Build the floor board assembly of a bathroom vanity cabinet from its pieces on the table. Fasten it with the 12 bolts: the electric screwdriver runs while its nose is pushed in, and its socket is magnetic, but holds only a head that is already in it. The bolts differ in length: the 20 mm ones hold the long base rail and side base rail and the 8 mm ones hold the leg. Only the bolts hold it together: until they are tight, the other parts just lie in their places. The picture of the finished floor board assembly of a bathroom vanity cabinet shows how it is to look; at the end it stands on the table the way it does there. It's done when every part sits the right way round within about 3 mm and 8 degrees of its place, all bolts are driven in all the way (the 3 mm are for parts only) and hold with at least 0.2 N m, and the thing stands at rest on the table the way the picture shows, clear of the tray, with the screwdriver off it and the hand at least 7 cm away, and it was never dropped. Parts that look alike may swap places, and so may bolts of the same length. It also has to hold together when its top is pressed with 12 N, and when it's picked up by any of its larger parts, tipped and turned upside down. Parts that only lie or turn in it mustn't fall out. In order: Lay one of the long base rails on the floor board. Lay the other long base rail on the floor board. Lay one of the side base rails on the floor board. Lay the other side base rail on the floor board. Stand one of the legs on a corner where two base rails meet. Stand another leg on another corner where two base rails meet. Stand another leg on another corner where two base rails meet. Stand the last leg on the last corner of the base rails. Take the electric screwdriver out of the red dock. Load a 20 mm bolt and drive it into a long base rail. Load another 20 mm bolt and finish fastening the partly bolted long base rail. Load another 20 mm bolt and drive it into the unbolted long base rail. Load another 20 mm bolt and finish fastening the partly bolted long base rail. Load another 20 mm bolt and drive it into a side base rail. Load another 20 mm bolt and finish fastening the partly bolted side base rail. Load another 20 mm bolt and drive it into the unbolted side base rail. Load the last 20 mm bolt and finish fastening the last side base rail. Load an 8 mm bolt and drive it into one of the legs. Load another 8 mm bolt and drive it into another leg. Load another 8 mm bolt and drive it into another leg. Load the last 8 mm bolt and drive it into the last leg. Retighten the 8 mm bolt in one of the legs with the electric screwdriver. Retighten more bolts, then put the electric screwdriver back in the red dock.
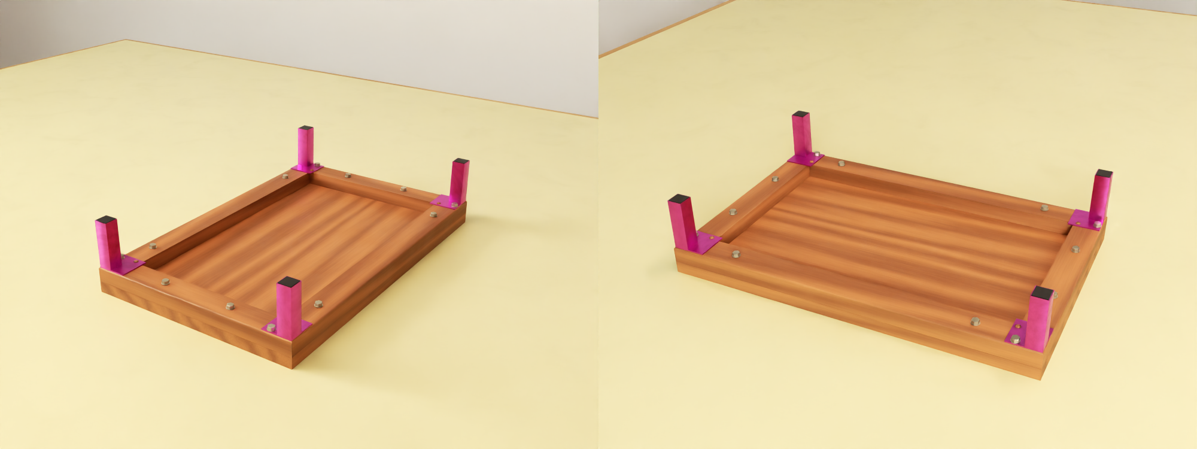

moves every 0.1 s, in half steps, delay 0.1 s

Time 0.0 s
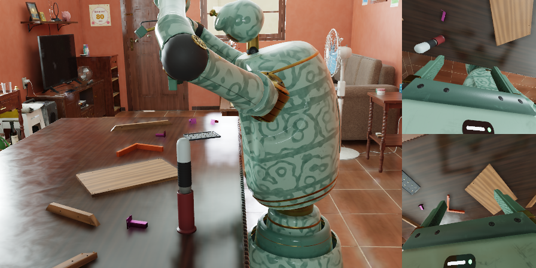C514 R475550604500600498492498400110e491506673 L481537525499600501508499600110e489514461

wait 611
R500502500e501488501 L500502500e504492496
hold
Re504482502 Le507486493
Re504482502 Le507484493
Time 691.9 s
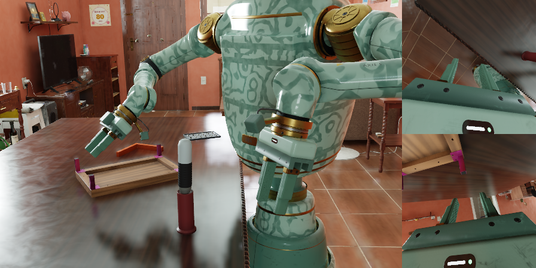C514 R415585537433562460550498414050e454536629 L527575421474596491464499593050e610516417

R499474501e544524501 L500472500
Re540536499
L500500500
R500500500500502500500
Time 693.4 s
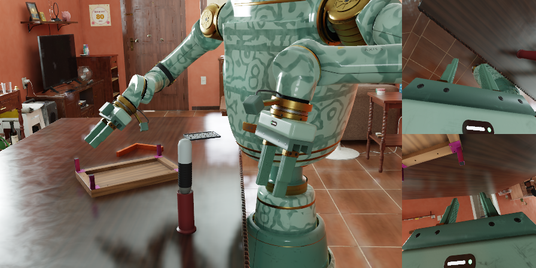C514 R415580537433563460550498413050e463541630 L526569422474596492467499595050e610513418

L476488541496536496500
L467484552495548494500
L462484559496556493500
L460484563496558493500
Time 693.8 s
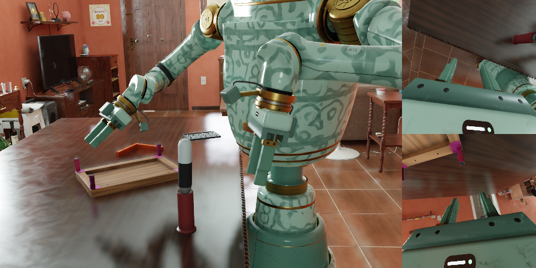C514 R415580537433563460550498413050e463541630 L520567431476597496498503600055e603517417

L460482566493560493505
L459480565493560493500
L458480563495558491500
L458480563496558493500
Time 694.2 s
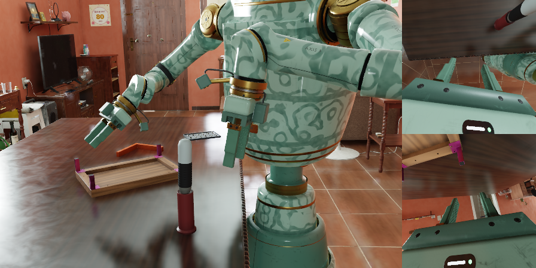C514 R415580537433563460550498413050e463541630 L511563445482598502542506590060e587522415

L459482562496558493500e415508510
L460482561496558493500
L460482561495558494503
L459482562495560494500
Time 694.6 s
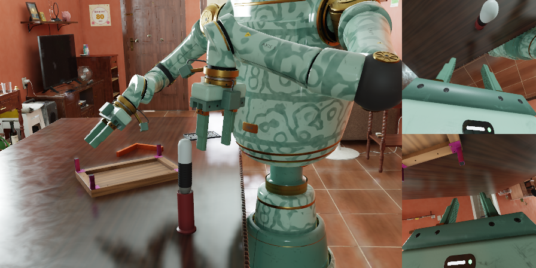C514 R415580537433563460550498413050e463541630 L502559458489599505578505563063e568523417

L460482563493560493500
L463480563493558493500e415490534
L462478562496556493503
L467482552497550494500
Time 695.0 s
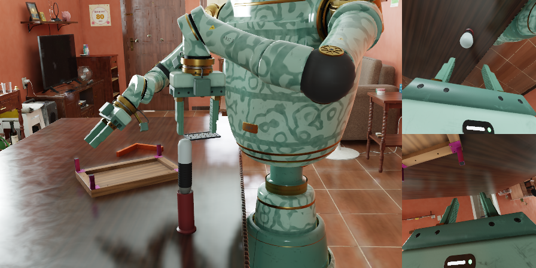C514 R415580537433563460550498413050e463541630 L493555471497600504598502522066e549520424

L474486543496542496500
L482490530497530497500
L485492519499518499500
hold
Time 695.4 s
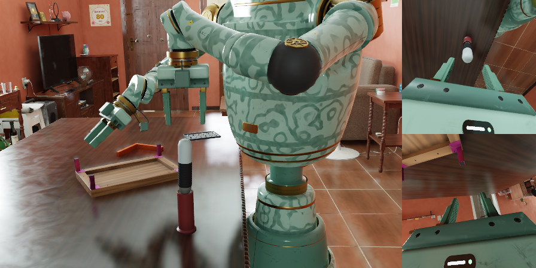C514 R415580537433563460550498413050e463541630 L487552480502600502600498494066e536518431

L500498503
L501500501
hold
hold
hold
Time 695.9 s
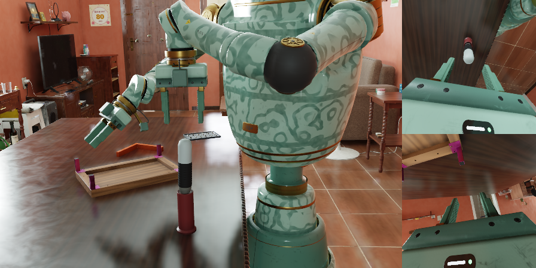C514 R415580537433563460550498413050e463541630 L486552480502600502600498492066e535517432

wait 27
L500500500500500500503
L501512499501500501500
L503526497506500503491e517542504
L503544494507500505500
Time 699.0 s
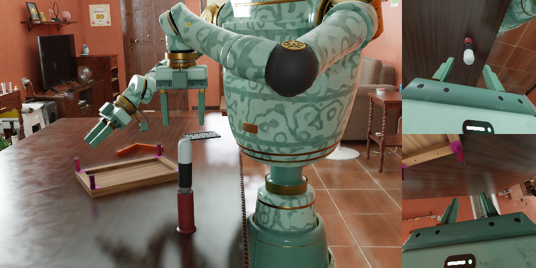C514 R415580537433563460550498413050e463541630 L486554480501600503600499493068e536518432

L502562490508500506494
L502568493507500505500
L499566499e529570523
L497558503501500501500
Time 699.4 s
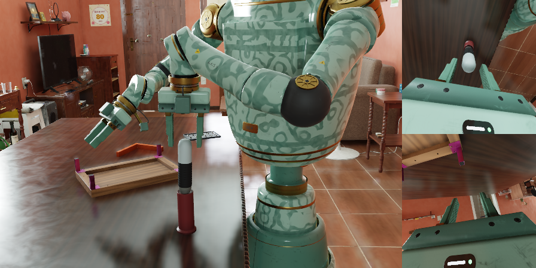C514 R415580537433563460550498413050e463541630 L486567478498600508600503493054e542533434

L498552504
L500536503
L501524501499500501503
L501512501
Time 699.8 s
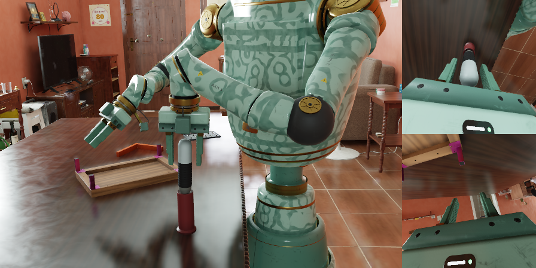C514 R415580537433563460550498413050e463541630 L486577479498600508600503492054e546543438

L501504501500500500496
hold
hold
L500498500500500500460
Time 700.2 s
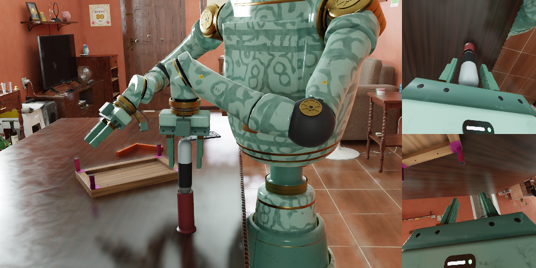C514 R415580537433563460550498413050e463541630 L486578479498600508600503492053e547544439

L500498500500500500460
L501500501500500500490
L501500501500500500490
L501500501500500500490
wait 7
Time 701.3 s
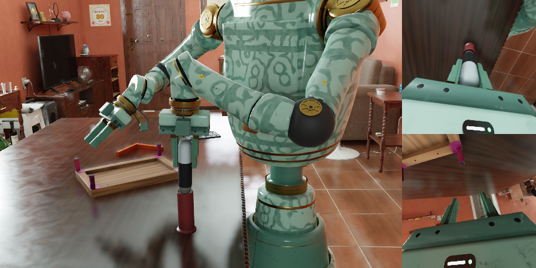C514 R415580537433563460550498413050e463541630 L486578479497600508600503492032e547544439

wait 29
L500494500
L501484501
L501464501
L500446500
L497428500e477450481
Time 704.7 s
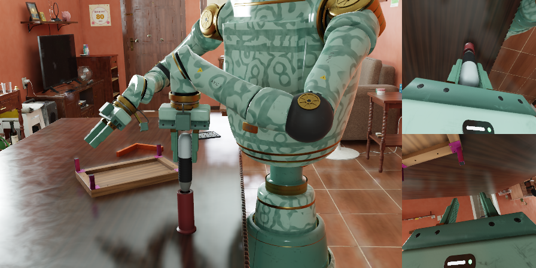C514 R415580537433563460550498413050e463541630 L486573479498600508600503492032e545541438

L497418503
L500416500
L505424493501496501500
L511436479500490500500
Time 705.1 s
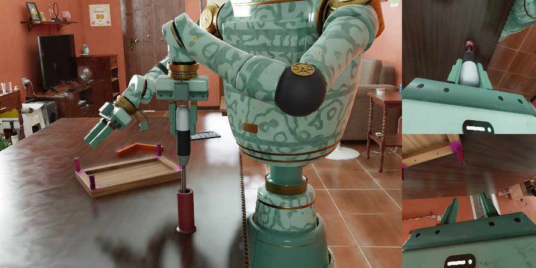C514 R415580537433563460550498413050e463541630 L486556479498600508600503493032e540528433

L514450465499482499500
L522470450499474499500
L528486436499466499500e548486464
L533496429499462499500
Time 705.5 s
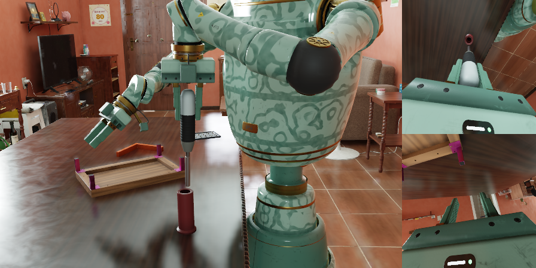C514 R415580537433563460550498413050e463541630 L490548470497600507600502509032e543517426

L536500427499460496500
L539500424499458496500
L540502425497458497500
L539502427497460497500
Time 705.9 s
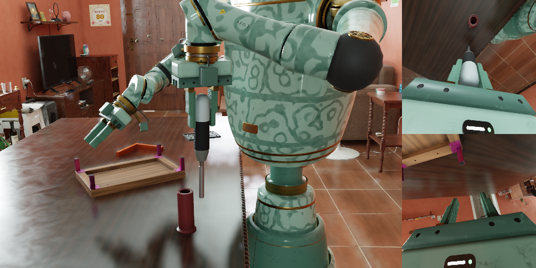C514 R415580537433563460550498413050e463541630 L498548454497600505592500539032e557515418

L539502427499460496500e562496484
L537504428497460497500
L536504429497460497500
L531502436497464497500
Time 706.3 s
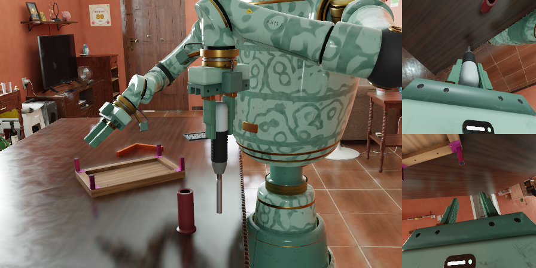C514 R415580537433563460550498413050e463541630 L506550438498600503576499565032e571513414

L526502446499470499500
L520500463499478499500
L512498478499486499500
L505498490
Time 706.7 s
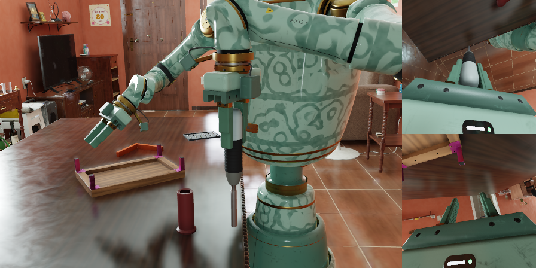C514 R415580537433563460550498413050e463541630 L512550428499600502561499579032e580512413

L500498497500498500500
hold
L501496501
hold
B500500496
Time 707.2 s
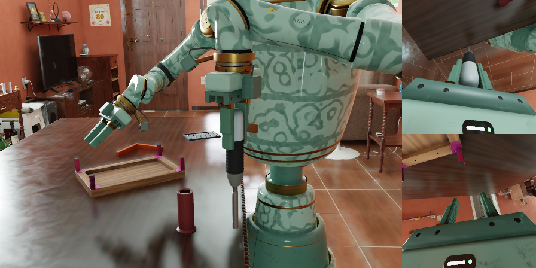C514 R415580537433563460550498413050e463541630 L512550427499600502560499580032e580511413

B499499486
B498497472
B497496458
B495495446
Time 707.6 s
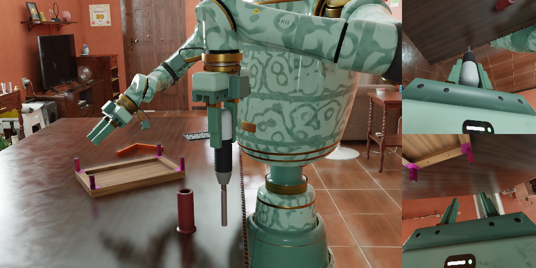C514 R414580547431563464545498411050e467541635 L505550431499600502565499576032e574511413

B495494437
B494493431
B494493428
B494493429
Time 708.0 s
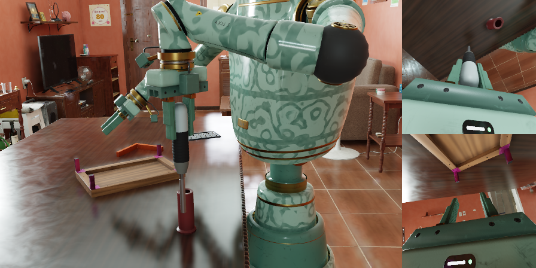C514 R418580579425563478526498404050e485541653 L484550448500600502578499562032e550511416

B495494434
B495494441
B496495452
B497496464
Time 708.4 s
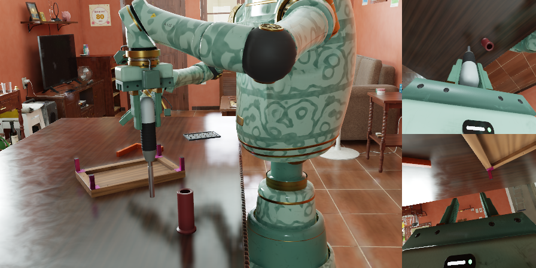C514 R427580609423563493508498400050e508541670 L467550467500600502589499546032e525511424

B499498479
B500499490
B500499488
B501497476
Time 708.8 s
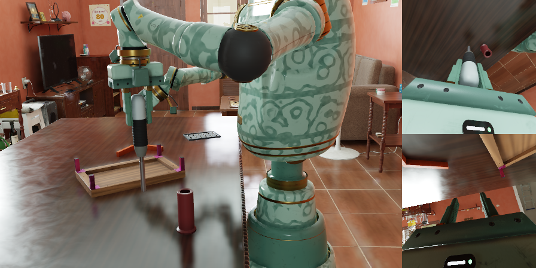C514 R431580617422563497502498400050e518541675 L462550474500600502591499541032e515511428

B502495462
B502494449
B502493440
B502491432
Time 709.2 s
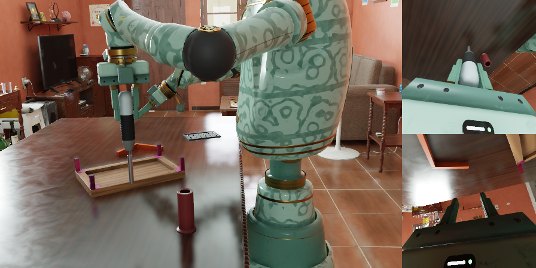C514 R439580636423563508489498401050e530541680 L451550490501600502596499529032e501511436

B503491429
B503491428
B502492432
B502492438
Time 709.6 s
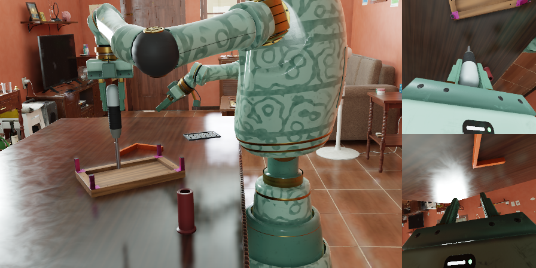C514 R457580664426563524468498405050e556541688 L438550519501600502600499508032e476511455

B502493448
B502495459
B501497474
B501499488
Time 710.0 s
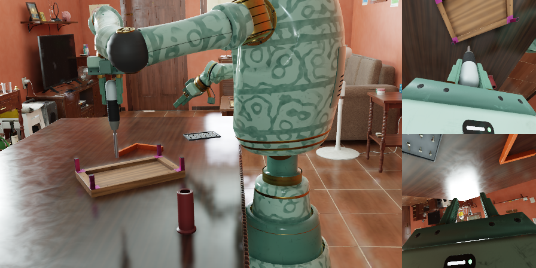C514 R473580681430563534455498411050e576541690 L434550540501600502600499493032e459511473

hold
hold
hold
hold
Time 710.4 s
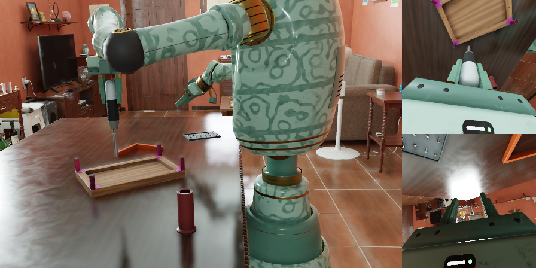C514 R474580682431563535453498411050e579541690 L433550541501600502600499492032e457511475

hold
hold
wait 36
R504502502499502499503
R510508505496506496500
